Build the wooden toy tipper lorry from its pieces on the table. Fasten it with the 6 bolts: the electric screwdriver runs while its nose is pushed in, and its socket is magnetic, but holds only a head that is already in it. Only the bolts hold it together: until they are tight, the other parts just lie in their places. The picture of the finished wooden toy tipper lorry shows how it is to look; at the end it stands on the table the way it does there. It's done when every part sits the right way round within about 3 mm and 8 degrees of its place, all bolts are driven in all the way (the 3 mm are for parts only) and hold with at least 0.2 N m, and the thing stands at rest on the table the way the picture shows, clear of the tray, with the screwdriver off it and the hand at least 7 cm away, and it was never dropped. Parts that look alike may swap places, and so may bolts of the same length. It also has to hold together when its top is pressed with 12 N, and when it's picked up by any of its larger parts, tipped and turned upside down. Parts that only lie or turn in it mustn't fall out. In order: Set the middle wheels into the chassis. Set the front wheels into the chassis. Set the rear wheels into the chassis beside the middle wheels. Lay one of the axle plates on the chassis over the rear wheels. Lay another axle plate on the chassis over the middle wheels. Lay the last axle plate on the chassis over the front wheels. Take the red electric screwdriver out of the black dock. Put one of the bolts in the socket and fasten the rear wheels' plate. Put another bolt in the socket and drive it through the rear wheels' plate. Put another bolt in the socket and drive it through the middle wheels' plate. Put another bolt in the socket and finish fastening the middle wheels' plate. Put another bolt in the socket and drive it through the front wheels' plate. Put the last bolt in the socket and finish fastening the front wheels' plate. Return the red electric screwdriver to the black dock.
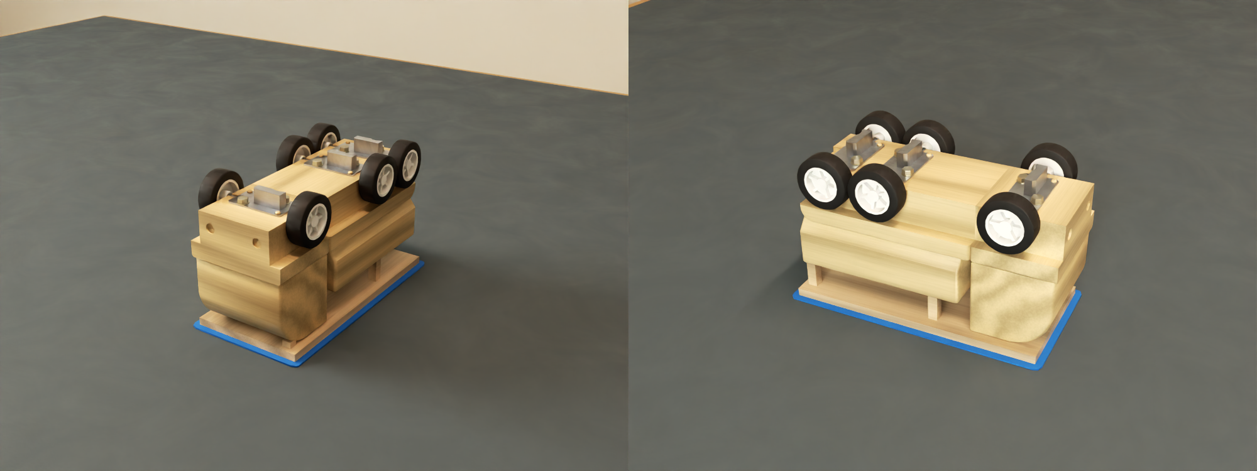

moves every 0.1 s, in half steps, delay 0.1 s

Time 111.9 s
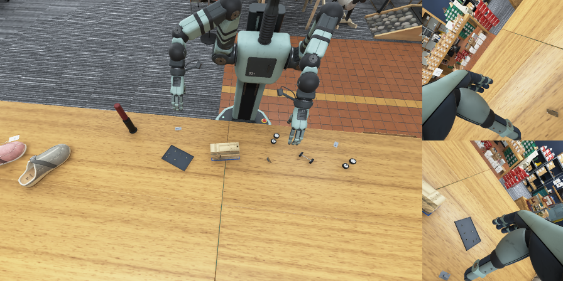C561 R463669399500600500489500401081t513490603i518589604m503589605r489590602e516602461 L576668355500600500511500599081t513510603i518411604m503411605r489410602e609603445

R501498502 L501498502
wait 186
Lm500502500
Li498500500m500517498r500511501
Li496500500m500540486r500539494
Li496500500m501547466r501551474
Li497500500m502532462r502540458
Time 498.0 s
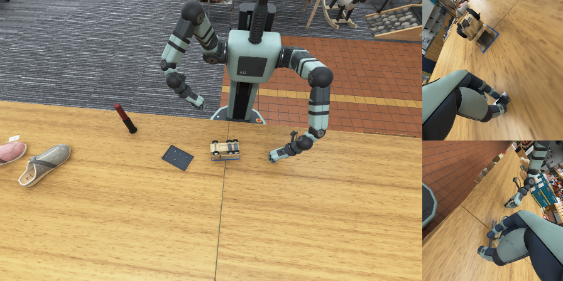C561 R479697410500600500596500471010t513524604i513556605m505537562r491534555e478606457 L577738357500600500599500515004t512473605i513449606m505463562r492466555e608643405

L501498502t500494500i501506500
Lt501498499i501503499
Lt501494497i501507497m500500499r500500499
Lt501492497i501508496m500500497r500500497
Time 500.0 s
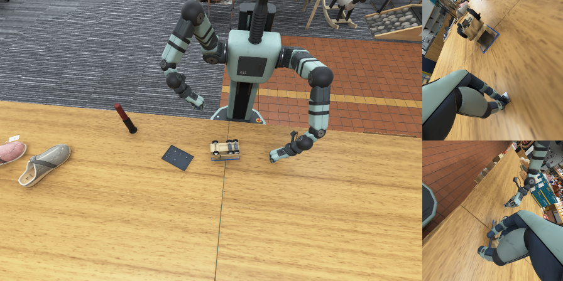C561 R479697410500600500596500471010t513524604i513556605m505537562r491534555e478606457 L577738357500600500599500515000t512467605i514454606m505462554r492464548e608643405

hold
hold
hold
hold
hold
Lt503491497
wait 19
Lt503491497
hold
hold
hold
hold
hold
R500496503 L500496503
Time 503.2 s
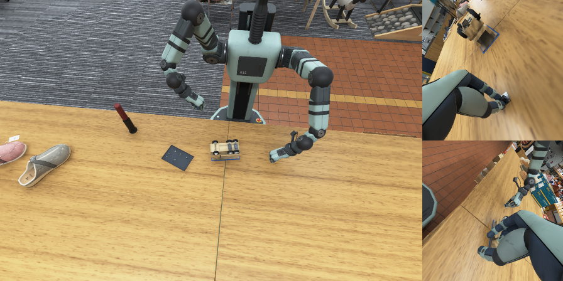C561 R479697410500600500596500471010t513524604i513556605m505537562r491534555e478606457 L577738357500600500599500515000t513467605i515454606m505462554r492464548e608643405

R500476503 L501478502
R500452503 L504456502500496500500
R501428502e508486532 L516436500499482498500
R501412502e516488523 L526428497499468498500
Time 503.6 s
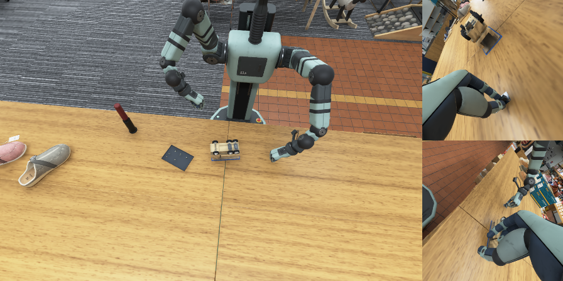C561 R479692409500600500596500471010t513524604i513556605m505537562r491534555e479604461 L577733357500600500599500516000t514467605i515454606m505462554r492464548e609639407

R500404503e510490522 L533438496500456500500
R501406502 L542452497502448499500
R501416502e483498524 L543458496500446497500
R500426503e486502509 L543456496499446498500
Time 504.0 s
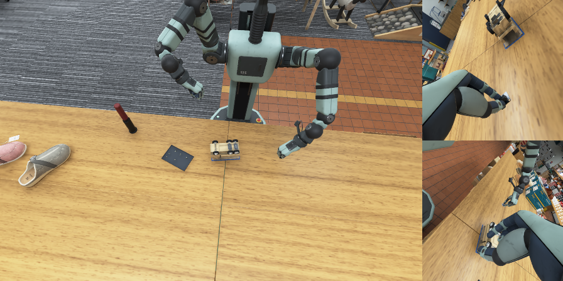C561 R479673410500600500596500471010t513524604i513556605m505537562r491534555e480602468 L584720356501600501589499545000t514467605i515454606m505462554r492464548e611627415

R500442503e489504499 L543458496499446498500
R501458502 L545460495500446497500
R500476500e491504495 L546460496500446497500
L546458496499446498500
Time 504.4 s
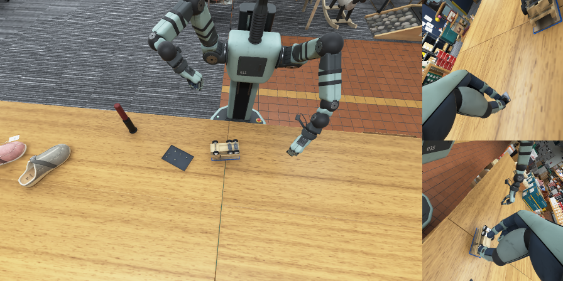C561 R479660410500600500596500471010t513524604i513556605m505537562r491534555e478602470 L594712354502600501564498577000t514467605i515454606m505462554r492464548e610617424

L543458496497446497500
L543458496499446496500
L543458496500446497500
L543458496499446498500
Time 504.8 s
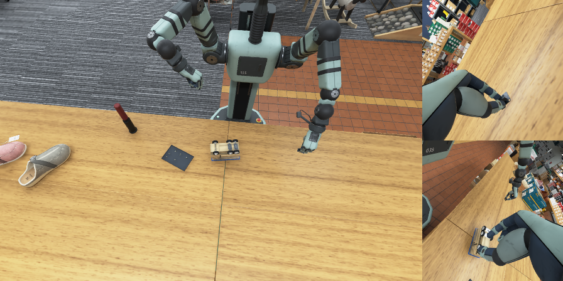C561 R479659409500600500596500471010t513524604i513556605m505537562r491534555e478602469 L603703353504600501528498596000t514467605i515454606m505462554r492464548e606611432

L544460497497446497500
L544458497497446497500
L543458496497446497500
L545460495497446497500
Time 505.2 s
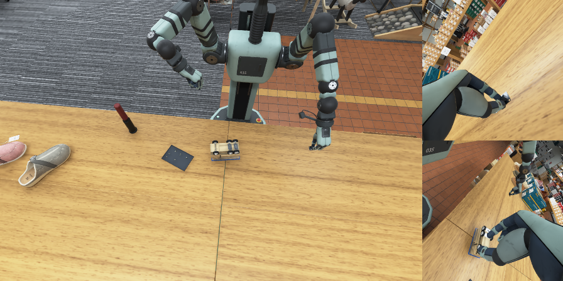C561 R479659409500600500596500471010t513524604i513556605m505537562r491534555e478602469 L613694352505600501488499599000t514467605i515454606m505462554r492464548e600607437

L545458495497446497500
L545458495500444497500
R503498503 L543460496500446497500
L545460495497446497500
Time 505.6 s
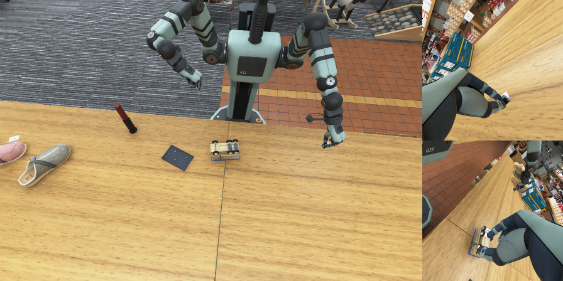C561 R479659409500600500596500471010t513524604i513556605m505537562r491534555e478602469 L622685351506600502449501586000t514467605i515454606m505462554r492464548e594608437

L546458496496446495500
L546458496496446495500
L545458495497446497500
L545460495497446497500
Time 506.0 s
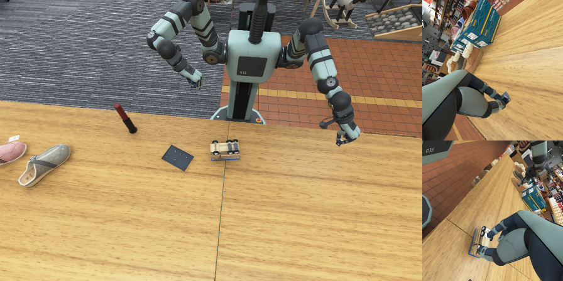C561 R479659409500600500596500471010t513524604i513556605m505537562r491534555e478602470 L632676350507600503419504558000t514467605i515454606m505462554r492464548e591611433

L546460496497446497500
L546458496496446495500
L544458497496446495500
L543460496497446497500
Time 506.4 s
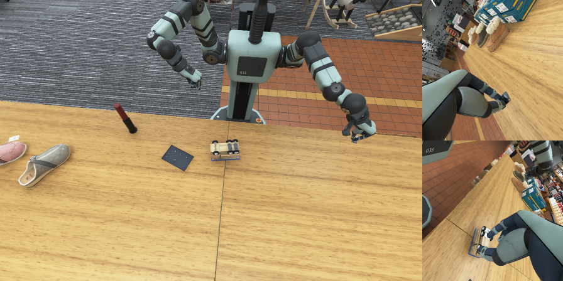C561 R479659409500600500596500471010t513524604i513556605m505537562r491534555e478602470 L642667349508600503402507521000t514467605i515454606m505462554r492464548e590619423

L540464496497450497500
L536468497497458497500
L521480501497474497500
hold
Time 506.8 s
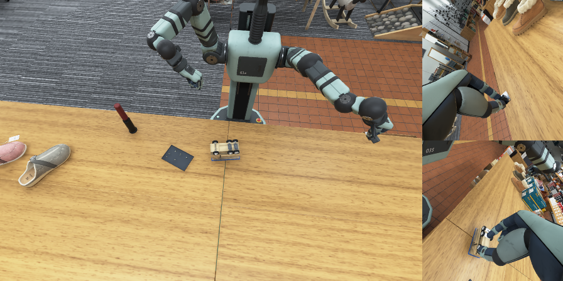C561 R479659409500600500596500471010t513524604i513556605m505537562r491534555e478602470 L650659347509600504402509484000t514467605i515454606m505462554r492464548e596634411

hold
hold
Lt501491497
hold
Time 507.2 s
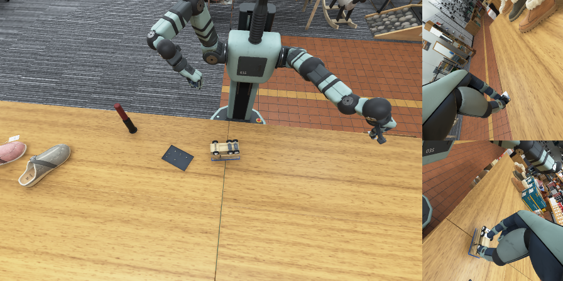C561 R479659410500600500596500471010t513524604i513556605m505537562r491534555e478602470 L651658347509599504402510480000t514467605i515454606m505462554r492464548e597635409

hold
B500498500
B500493500
B500485500
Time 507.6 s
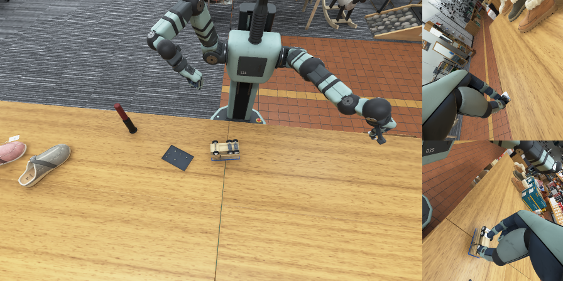C561 R479659409500600500596500471010t513524604i513556605m505537562r491534555e478602470 L651659347509599504402510481000t514467605i515454606m505462554r492464548e597635409

B500478500
B500471500
B500465500
B501460500
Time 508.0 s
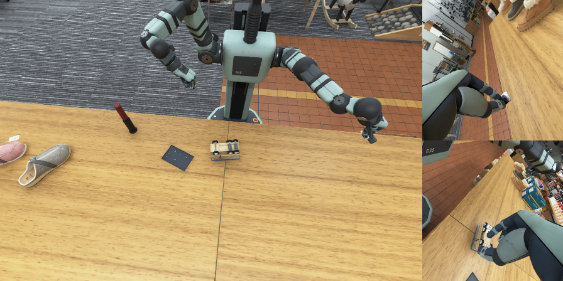C561 R471659410500600500596500471010t513524604i513556605m505537562r491534555e469602471 L642659348509600504402510481000t514467605i515454606m505462554r492464548e588635411

B501454500
B500449501
B500444501
B500440500
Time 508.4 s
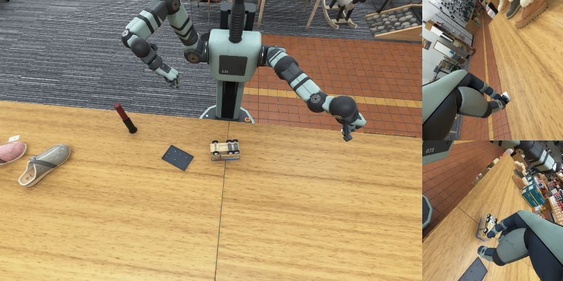C561 R451659412500600500596500471010t513524604i513556605m505537562r491534555e450602473 L623659350509599504402510480000t514467605i515454606m505462554r492464548e569635413

B500436500
B500435500
B501433500
B501430500
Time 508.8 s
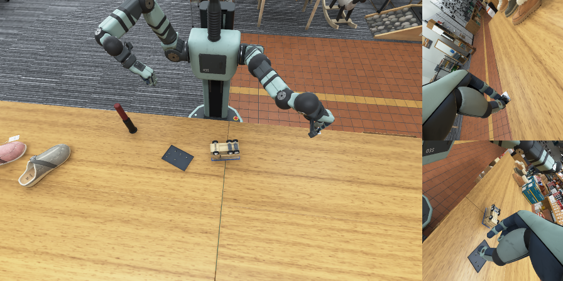C561 R424659415500600500596500471010t513524604i513556605m505537562r491534555e423602476 L596659354509599504402510480000t514467605i515454606m505462554r492464548e542635416

B501429501
B500430501
B500430500
B500431500
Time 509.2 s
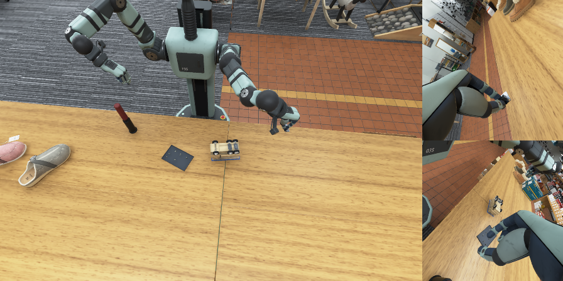C561 R394659418500600500596500472010t513524604i513556605m505537562r491534555e393602478 L566659357509599504402510480000t514467605i515454606m505462554r492464548e512635419

B500434500
B500437500
B501440500
B501444500
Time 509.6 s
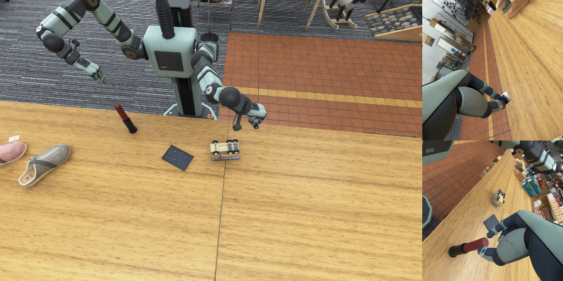C561 R365659422500600500596500472010t513524604i513556605m505537562r491534555e364602482 L537658360510599504402510480000t514467605i515454606m505462554r492464548e484635422

B500449500
B500455500
B500461501
B500466501
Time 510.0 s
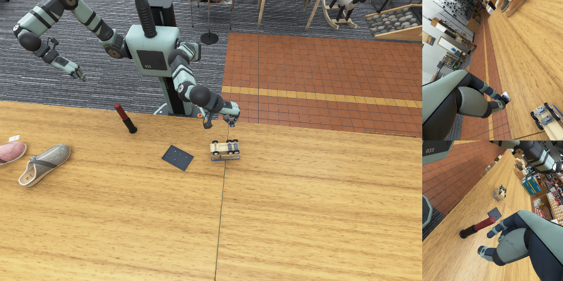C561 R342659424500600500596500472010t513524604i513556605m505537562r491534555e342602484 L514658362510599504403510480000t514467605i515454606m505462554r492464548e461635424

B500473500
B501479500
B500486500
B500493500
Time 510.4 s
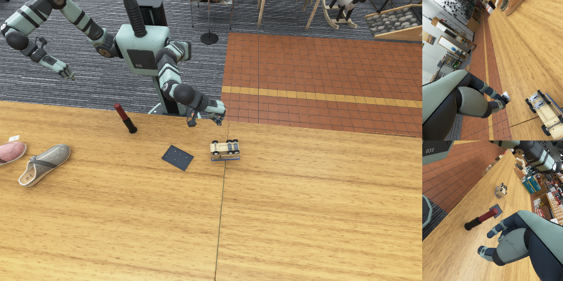C561 R331659425500600500596500472010t513524604i513556605m505537562r491534555e330602485 L502658364510599504403510480000t514467605i515454606m505462554r492464548e449635425

hold
hold
hold
hold
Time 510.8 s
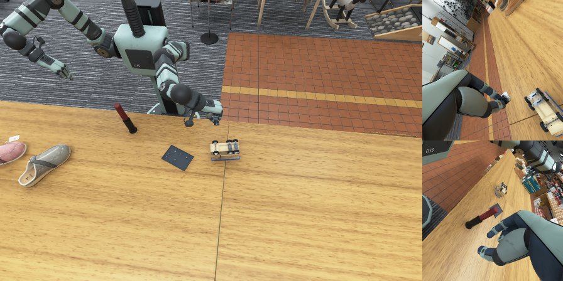C561 R329659425500600500596500472010t513524604i513556605m505537562r491534555e328602485 L501659364509599504403510480000t514467605i515454606m505462554r492464548e448635426

hold
hold
hold
hold
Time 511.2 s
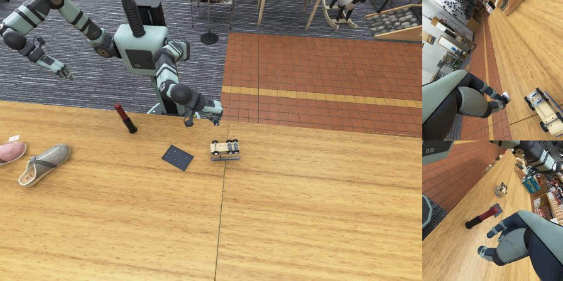C561 R329659425500600500596500472010t513524604i513556605m505537562r491534555e328602485 L501659364509599504403510480000t514467605i515454606m505462554r492464548e447635426

hold
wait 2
Lt501491498
hold
L501508504i501510497
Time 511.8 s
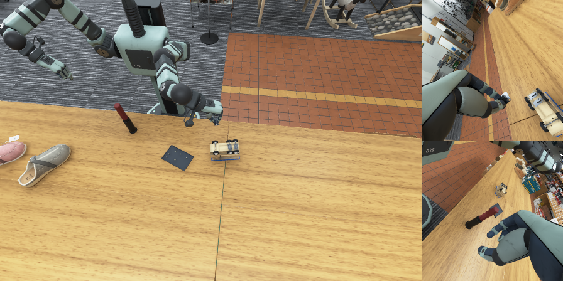C561 R329659425500600500596500472010t513524604i513556605m505537562r491534555e328602485 L501659364509599504403510480000t514467605i515454606m505462554r492464548e447635426

L500528503
L498550504
L498570504
L500582503t501491497
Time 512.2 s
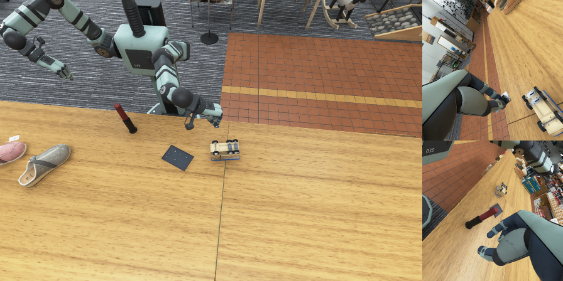C561 R329659425500600500596500472010t513524604i513556605m505537562r491534555e328602485 L501665364509599504403510480000t514467605i515454606m505462554r492464548e446635426

L500588503
L501592504
L502592506
L502588506
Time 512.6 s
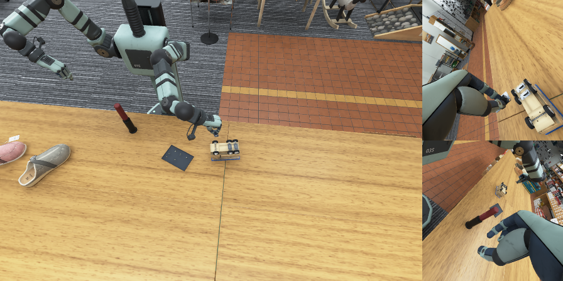C561 R329659425500600500596500472010t513524604i513556605m505537562r491534555e328602485 L501684364509599504403510480000t514467605i515454606m505462554r492464548e444636425

L501588504
L499582506498500501500
L501572504
L501560504
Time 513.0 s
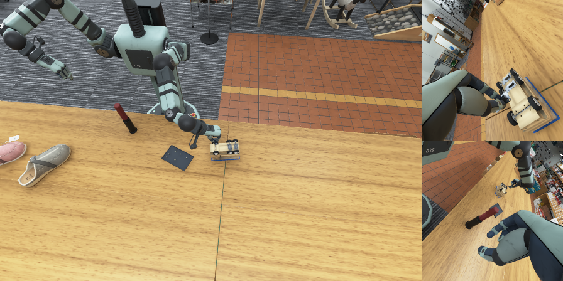C561 R329659425500600500596500472010t513524604i513556605m505537562r491534555e328602485 L501703365509599504403510480000t514467605i515454606m505462554r492464548e447640423

L501546504
L501530504
L501514502
hold
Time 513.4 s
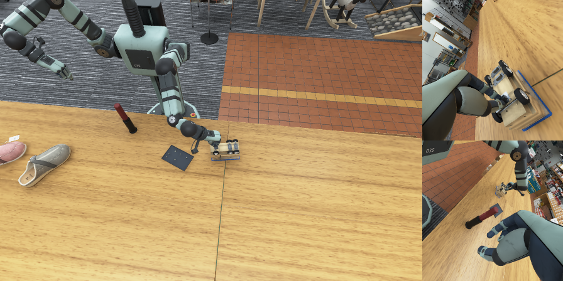C561 R329659425500600500596500472010t513524604i513556605m505537562r491534555e328602485 L501713365509600504402510480000t514467605i515454606m505462554r492464548e448643422

L500498503
hold
hold
hold
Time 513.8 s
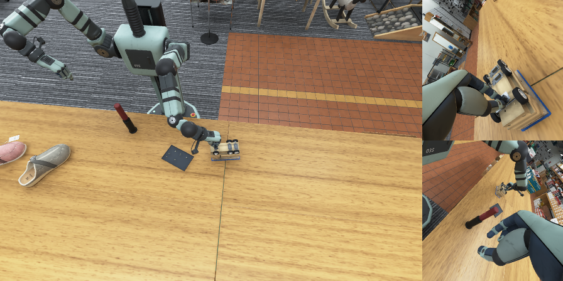C561 R329659425500600500596500472010t513524604i513556605m505537562r491534555e328602485 L501714365509600504402510480000t514467605i515454606m505462554r492464548e448644421

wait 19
Lt500491497
hold
hold
Lt501491497
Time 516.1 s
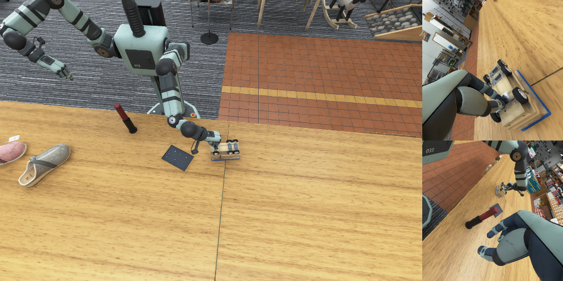C561 R329659425500600500596500472010t513524604i513556605m505537562r491534555e328602485 L501714365509600504402510480000t513467605i515454606m505462554r492464548e448644421

hold
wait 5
Lt502491497
hold
hold
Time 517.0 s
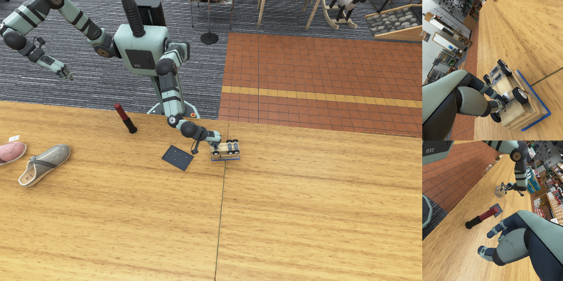C561 R329659425500600500596500472010t513524604i513556605m505537562r491534555e328602485 L501714365509600504402510480000t513467605i515454606m505462554r492464548e448644421

hold
Lt501491497
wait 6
L501500502500502500500
L503506503497508503500
L500512503494510505500
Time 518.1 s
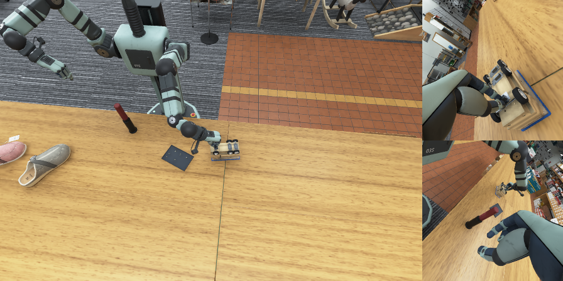C561 R329659425500600500596500472010t513524604i513556605m505537562r491534555e328602485 L501714365509600504402510481000t514467605i515454606m505462554r492464548e448644421

L498512504495508504500
L500510503
L500506500498502501500
hold
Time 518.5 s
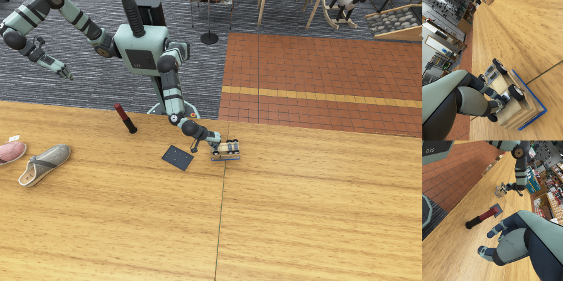C561 R329659425500600500596500472010t513524604i513556605m505537562r491534555e328602485 L501716365507600501401507486000t514467605i515454606m505462554r492464548e450641422

L500498503
hold
hold
hold
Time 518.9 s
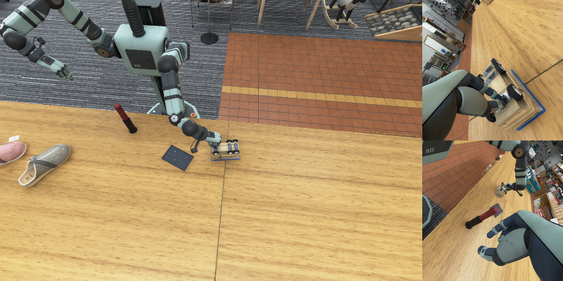C561 R329659425500600500596500472010t513524604i513556605m505537562r491534555e328602485 L501717365506600500401506486000t514467605i515454606m505462554r492464548e451641423

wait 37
L501502504
L501502504499498498500
L501500504
L500500503500500500500
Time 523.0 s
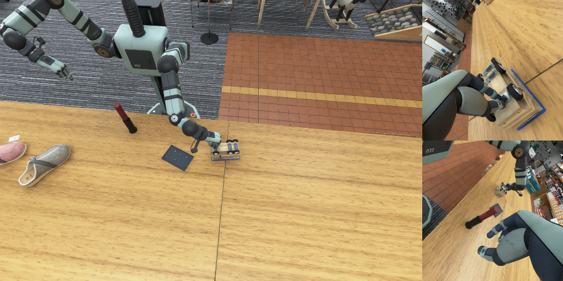C561 R329659425500600500596500472010t513524604i513556605m505537562r491534555e328602485 L501717365507600500401507486000t514467605i515454606m505462554r492464548e451641423

hold
L498500501
L500500500
hold
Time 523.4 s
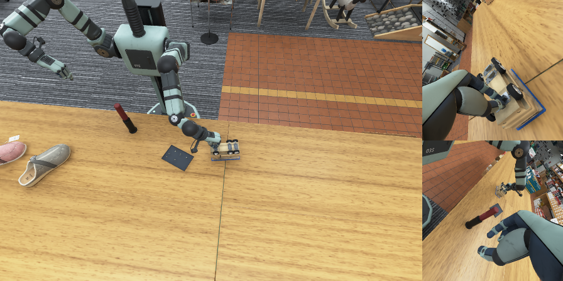C561 R329659425500600500596500472010t513524604i513556605m505537562r491534555e328602485 L501717365507600500401507486000t514467605i515454606m505462554r492464548e451641422

L503500503
L504500502t502491497
L504502502
hold
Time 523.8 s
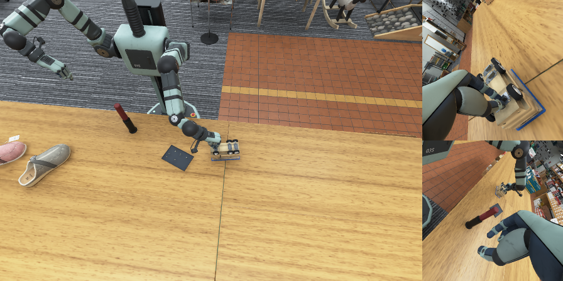C561 R329659425500600500596500472010t513524604i513556605m505537562r491534555e328602485 L501717365507600500401507486000t513467605i514454606m505462554r492464548e451641422

L500502503i500509497
L498502504
L497502505i501509497
L497502505
Lt501492497
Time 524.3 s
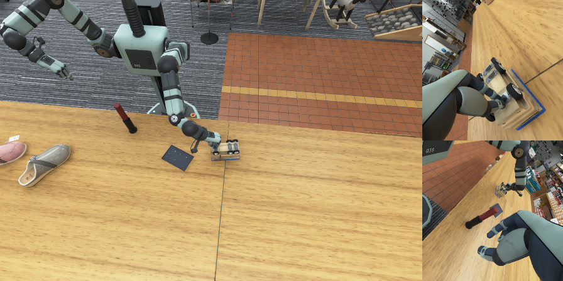C561 R329659425500600500596500472010t513524604i513556605m505537562r491534555e328602485 L501718365507600500401507486000t514467605i513454606m505462554r492464548e451641423

hold
L501502502
hold
Lt499493498
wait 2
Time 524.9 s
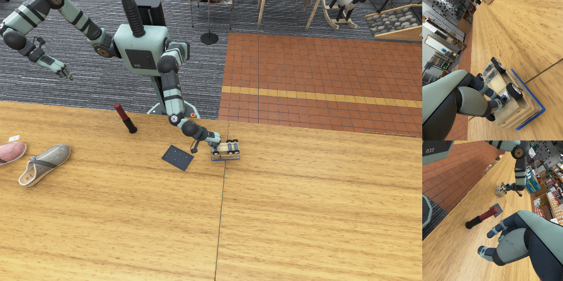C561 R329659425500600500596500472010t513524604i513556605m505537562r491534555e328602485 L501718365507600500401507486000t514465604i514456606m505462554r492464548e451641422

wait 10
Lt500493497
hold
hold
Lt500493498
hold
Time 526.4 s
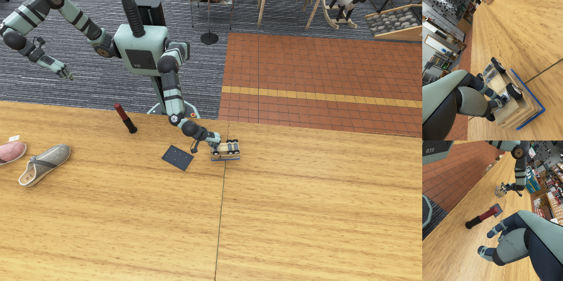C561 R329659425500600500596500472010t513524604i513556605m505537562r491534555e328602485 L501718365507600500401507486000t514465604i514456606m505462554r492464548e451641422

hold
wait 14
Lt501493497
hold
hold
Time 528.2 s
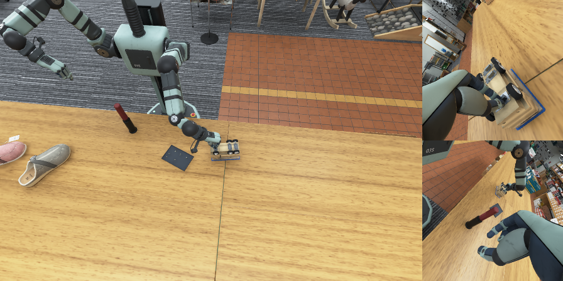C561 R329659425500600500596500472010t513524604i513556605m505537562r491534555e328602485 L501718365507600500401507486000t514465604i514456606m505462554r492464548e451641422

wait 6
L501500502t502484493i503516493m500501501r500501501
L501498502t504472485i506528484
Lt502485494i503515494
Lt500501500i500499500m500499499r500499499
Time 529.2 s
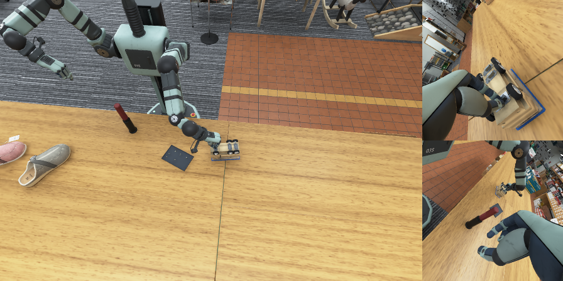C561 R329659425500600500596500472010t513524604i513556605m505537562r491534555e328602485 L501718365507600500401507486000t514465604i514457605m505463555r492465548e451641422

Li500498500r500499499
Lt500502500
Lt500503500i500499500
Li500499500
